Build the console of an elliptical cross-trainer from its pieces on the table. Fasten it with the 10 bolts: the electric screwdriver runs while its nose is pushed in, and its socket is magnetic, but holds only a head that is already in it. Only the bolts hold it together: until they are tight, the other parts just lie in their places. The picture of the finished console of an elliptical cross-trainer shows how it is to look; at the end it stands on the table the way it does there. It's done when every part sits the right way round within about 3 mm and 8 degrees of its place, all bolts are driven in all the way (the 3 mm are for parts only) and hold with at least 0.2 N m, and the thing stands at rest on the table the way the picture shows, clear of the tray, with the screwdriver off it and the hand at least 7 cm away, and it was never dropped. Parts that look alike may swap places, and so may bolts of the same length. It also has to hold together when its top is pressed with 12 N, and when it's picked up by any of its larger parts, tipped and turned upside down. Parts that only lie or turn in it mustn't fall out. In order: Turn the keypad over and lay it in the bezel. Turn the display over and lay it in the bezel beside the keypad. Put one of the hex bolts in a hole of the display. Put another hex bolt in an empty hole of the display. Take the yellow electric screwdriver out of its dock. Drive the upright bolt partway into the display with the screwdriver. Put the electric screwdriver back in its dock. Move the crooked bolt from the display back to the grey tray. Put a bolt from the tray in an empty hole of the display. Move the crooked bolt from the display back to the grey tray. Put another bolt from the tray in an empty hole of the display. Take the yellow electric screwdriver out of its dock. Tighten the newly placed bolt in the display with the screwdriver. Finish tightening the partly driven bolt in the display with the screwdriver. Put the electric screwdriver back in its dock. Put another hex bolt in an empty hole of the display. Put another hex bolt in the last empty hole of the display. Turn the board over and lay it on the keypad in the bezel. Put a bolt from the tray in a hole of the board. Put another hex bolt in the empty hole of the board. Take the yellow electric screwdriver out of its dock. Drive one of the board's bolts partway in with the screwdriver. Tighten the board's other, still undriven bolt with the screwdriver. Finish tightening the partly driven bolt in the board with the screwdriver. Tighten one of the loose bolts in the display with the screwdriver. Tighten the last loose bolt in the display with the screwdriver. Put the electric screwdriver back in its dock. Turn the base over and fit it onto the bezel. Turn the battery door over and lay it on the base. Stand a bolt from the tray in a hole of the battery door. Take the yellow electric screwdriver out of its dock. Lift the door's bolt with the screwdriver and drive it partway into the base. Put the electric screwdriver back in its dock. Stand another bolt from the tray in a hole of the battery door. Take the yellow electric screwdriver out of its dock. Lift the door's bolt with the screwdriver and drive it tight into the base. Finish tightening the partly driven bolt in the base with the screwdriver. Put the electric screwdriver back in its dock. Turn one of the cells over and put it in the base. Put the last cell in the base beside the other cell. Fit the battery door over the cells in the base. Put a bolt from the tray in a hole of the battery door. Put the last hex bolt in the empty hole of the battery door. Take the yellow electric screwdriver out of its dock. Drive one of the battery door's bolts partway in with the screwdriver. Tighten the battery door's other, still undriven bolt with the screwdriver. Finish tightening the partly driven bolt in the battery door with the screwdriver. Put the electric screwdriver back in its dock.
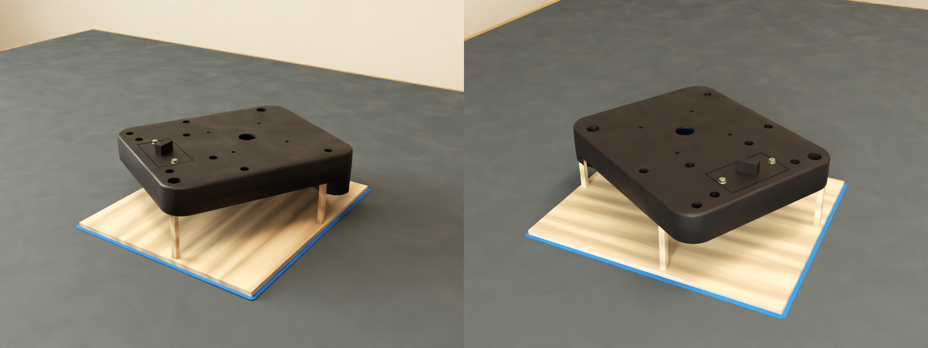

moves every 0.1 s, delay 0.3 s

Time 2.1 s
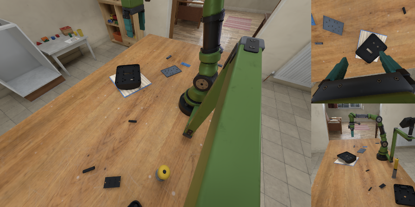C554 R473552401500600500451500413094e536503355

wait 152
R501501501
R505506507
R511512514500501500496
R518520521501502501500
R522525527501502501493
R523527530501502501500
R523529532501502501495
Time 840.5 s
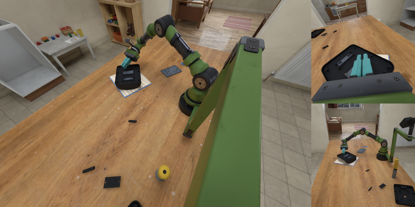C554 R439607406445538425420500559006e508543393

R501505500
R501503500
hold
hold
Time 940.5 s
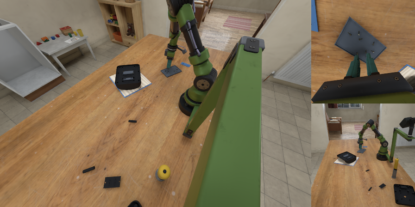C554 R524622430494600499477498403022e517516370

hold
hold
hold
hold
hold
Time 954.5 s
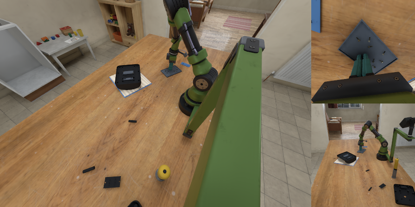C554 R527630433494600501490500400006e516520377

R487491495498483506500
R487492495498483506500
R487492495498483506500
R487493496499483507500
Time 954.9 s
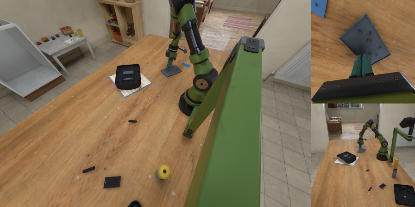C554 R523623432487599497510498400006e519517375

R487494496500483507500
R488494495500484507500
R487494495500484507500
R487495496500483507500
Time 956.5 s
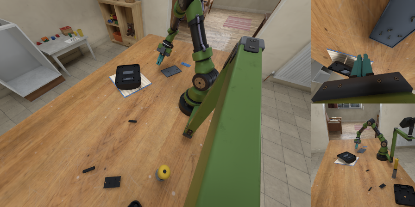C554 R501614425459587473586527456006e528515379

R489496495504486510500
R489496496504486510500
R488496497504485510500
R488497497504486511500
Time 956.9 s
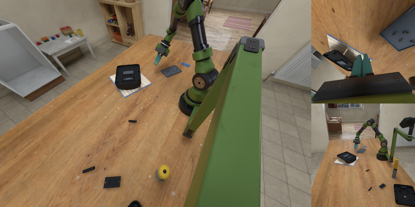C554 R496612423453582468588541478006e529515381

R489497496504486511500
R489497496505486511500
R490497496505487511500
R489498496505487511500
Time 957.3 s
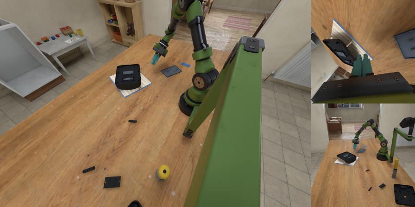C554 R491610421448577462583556500006e529517383

R490498496505487511500
R490497496506487511500
R490497496506487511500
R489498496506487511500
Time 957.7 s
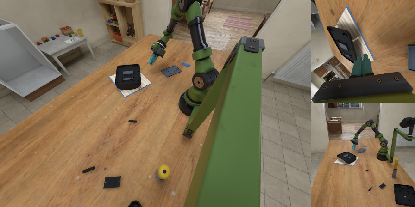C554 R486609419445571456570568521006e529518385

R489498497505488512500
R489498496505488512500
R490497496506488512500
R490497496507488512500
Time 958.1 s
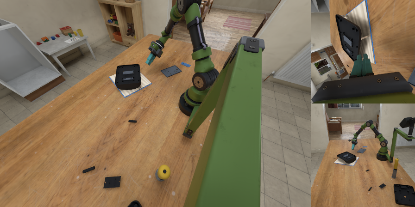C554 R482608417442565451552576540006e529520387

R490498496506488513500
R490499496506489513500
R491499496507489512500
R491499496507489512500
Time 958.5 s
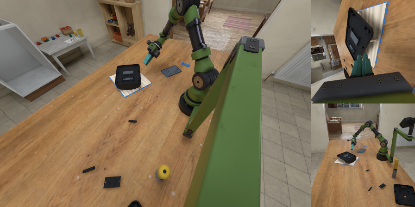C554 R477607416440559446528579555006e529522390

R491499496506490513500
R490499497506490513500
R490499497507489513500
R490498496507490513500
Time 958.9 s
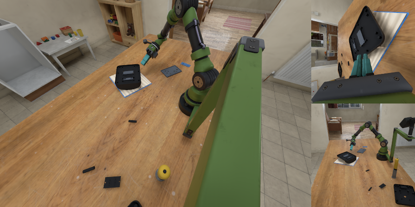C554 R473607414439553441503576565006e528524392

R491498496507490514500
R491499496507490514500
R491499497507490513500
R491500498507491513500
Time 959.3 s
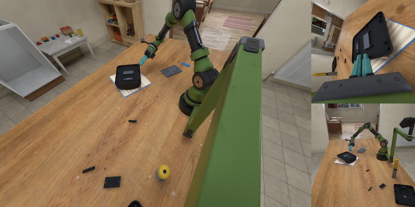C554 R469606412438547437477566571006e528527395

R490499498507491514500
R491499497507491514500
R491500497507491514500
R490501496507492514500
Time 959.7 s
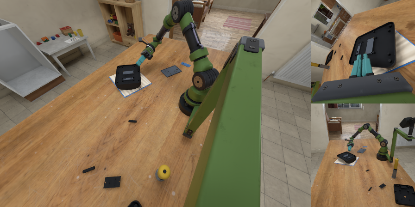C554 R465606411439541432454551573006e526530397

R490501496507492514500
R491501496507492514500e500509506
R491501497507492515500
R492502498507492514500
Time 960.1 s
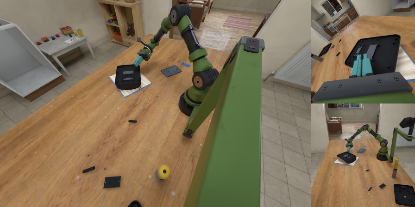C554 R460606409440536429436531570006e525534399

R493506497507493512500
R494508496505494510500
R496509498503497506500
R499508500
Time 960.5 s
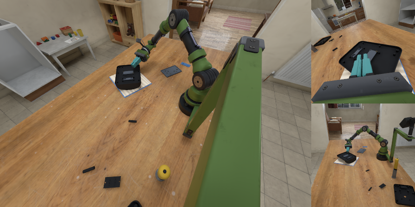C554 R457606408442531425423509563006e524538402

R500506501
R500504501
hold
hold
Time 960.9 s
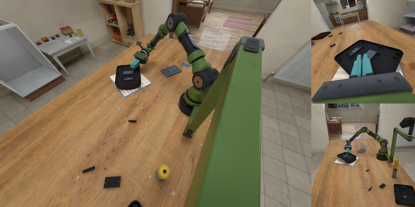C554 R455610407443530424420500560006e522542403

R500500500500499500500
hold
hold
hold
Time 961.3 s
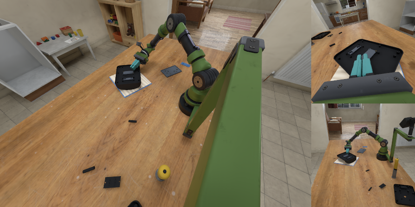C554 R455611408443530424420500560006e522543403

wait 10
R500500500499500501500
R500501500
hold
R500501500
hold
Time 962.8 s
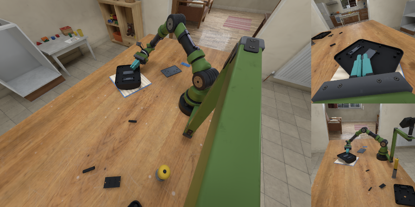C554 R455611408443529423420500559006e522543404

R500501500
hold
hold
R499500500
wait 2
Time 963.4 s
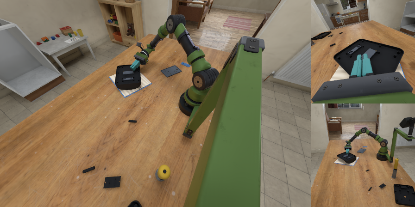C554 R455611408443529423420500560006e522544404

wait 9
R501501500
hold
R501502500
R500502500
hold
hold
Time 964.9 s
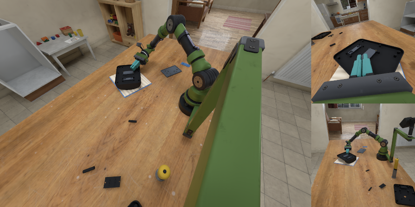C554 R455612408443529423420500560006e522544404

R500501499
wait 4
R501501500
hold
R500501499
hold
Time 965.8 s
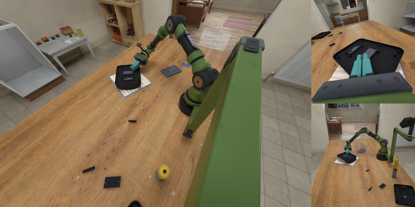C554 R455612408443528423420500560006e522544404

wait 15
R500499500
hold
R499499500
hold
hold
hold
R500501500
R501501500
hold
hold
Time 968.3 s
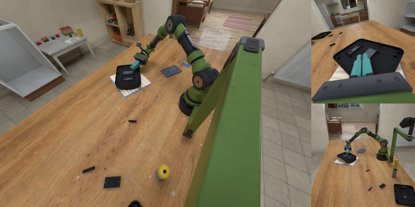C554 R455612408443529423420500559006e522544404

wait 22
R501499499
R501498499
hold
hold
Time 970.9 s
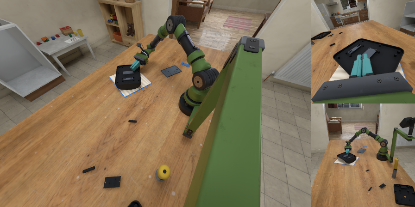C554 R455612408443528423420500560006e522544404

hold
hold
R501501499
hold
R501502499
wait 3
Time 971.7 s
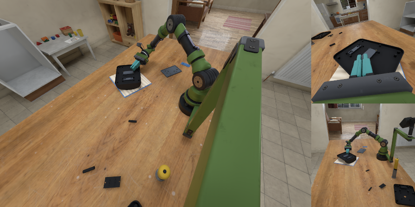C554 R455612407443529423420500560006e522544404

R501501499
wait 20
R500500499
R499499500
hold
hold
R500501500
R500501501
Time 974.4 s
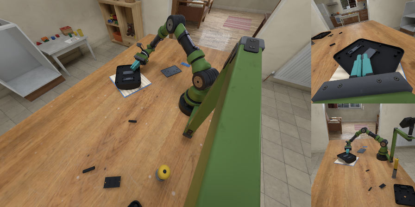C554 R455612407443529423420500560006e522544404

R499501501
R499500500
R500500498
R501500498
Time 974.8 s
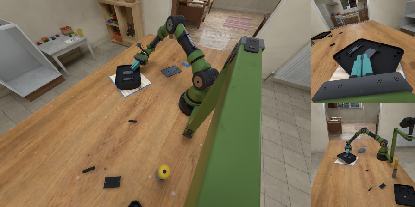C554 R455612408443528423420500559006e522544404

R502500500
R501500501
R500501501
hold
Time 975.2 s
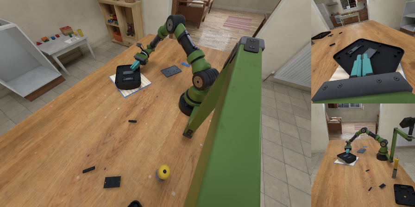C554 R455612407443529423420500560006e522544404

hold
R500501500
hold
R500500499
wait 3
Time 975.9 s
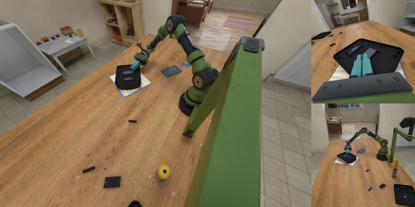C554 R455612408443528423420500559006e522545404

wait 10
R500499500
R500498500
hold
hold
R500501500
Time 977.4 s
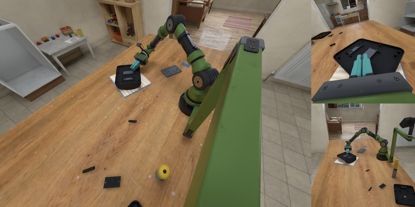C554 R455612407443529423420500560006e522544404

hold
R499501499
hold
R501500499
R502500500
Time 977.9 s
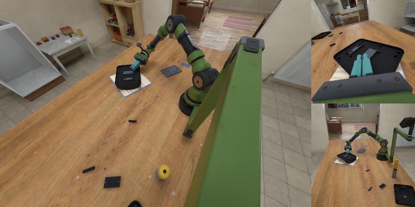C554 R455612407443529423420500560006e522544404

R501501501
hold
R499500501
hold
hold
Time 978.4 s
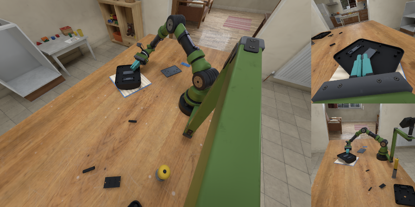C554 R455612408443528423420500560006e522544404

R500501500
hold
R501502500
R501501500
hold
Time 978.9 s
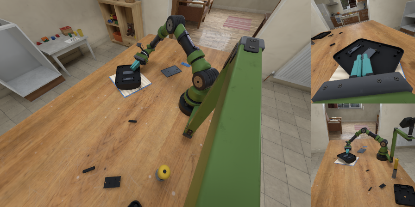C554 R455612408443528423420500559006e522545404

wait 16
R501501500500500500514
R501501500500500500508
hold
hold
hold
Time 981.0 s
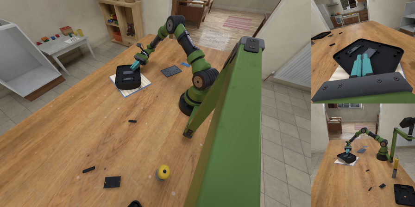C554 R455612408443528423420500560006e522545404

hold
hold
hold
hold
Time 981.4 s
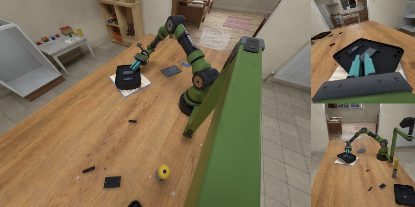C554 R455613408443528423420500560014e522545404

hold
R500498500500500499504
R500494500
R500492499500500500509
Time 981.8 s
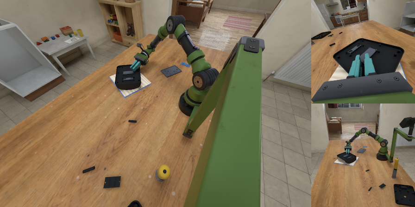C554 R455613408443528423420500560014e522545404

R500492500
R499494500
R499496500
R500497500
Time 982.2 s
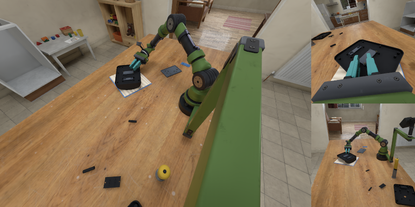C554 R455610407443529423420500560023e522543404

hold
R500500500500500500505
hold
R500500500
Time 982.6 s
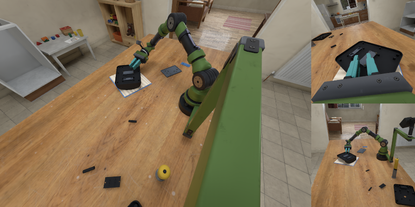C554 R455608408443528423420500560023e523542403

hold
R500500500500500500497
hold
hold
R500500500500500500507
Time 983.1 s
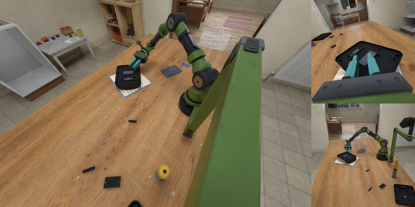C554 R455608408443528423420500560028e523542403

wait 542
R500495500
R499484500
R496473500499501502500
R491467500497504506500
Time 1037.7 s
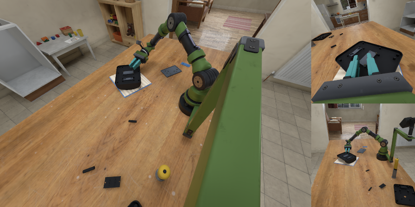C554 R455608408443528423420500560025e523542403

R486464501494507509500
R483465503492509511500
R482467504492510513500
R483468504492511513500
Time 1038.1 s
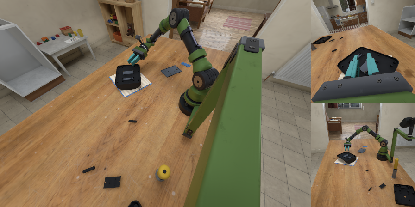C554 R453598408440525424421498562025e525537401

R484468505492511513500
R484469507492511512500
R484470509492511512500
R485472510492512512500
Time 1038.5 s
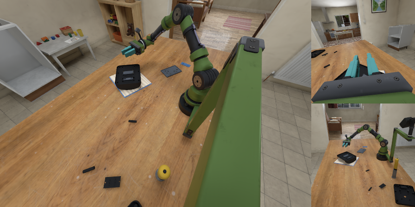C554 R446583409426504433432493573025e529534401

R488473513492513511503
R491475515492513510500
R493476516492512510500
R495478517492513510496
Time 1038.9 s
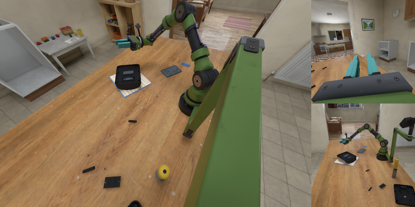C554 R439570413417482447448491585025e531532401

R497480518492514509500
R499481518492514508500
R500483520492514508506
R500485522492515508500
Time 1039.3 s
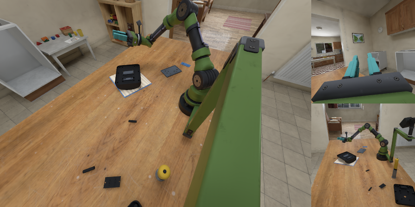C554 R436559420413464467466496594028e533531401

R501488523491515507500
R503490524491515506500
R505492523492515506500
R507494523492515505500
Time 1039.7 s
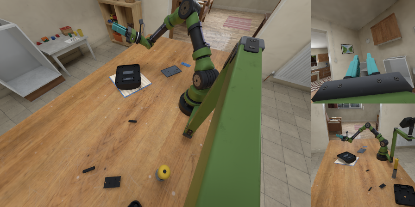C554 R435551429414450492488505599024e535530400

R508497522491515504503
R510499521491515504500
R512502520491516503496
R512505520491516503500e504502503
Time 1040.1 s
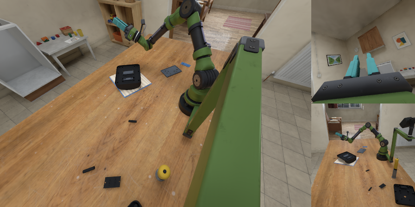C554 R437548439419444518509518598024e536530401

R513507520491516502500
R516508520491516502506
R517509517491515501500
R518513515490515500500
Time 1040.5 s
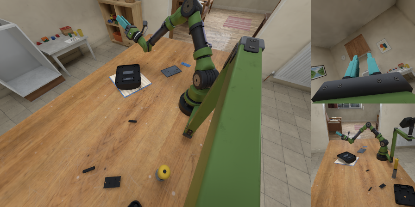C554 R442549448430444544531532590027e538530401

R519515514490515500500
R521517513490515500500
R521518511490515499500e499499499
R521519509490515498500
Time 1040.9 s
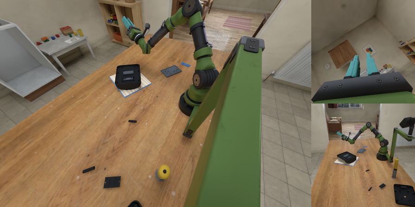C554 R450553456443452567550544575023e539530401

R521520507489515498500
R524521505489515497500
R526523502489514497500
R526525499489514497500
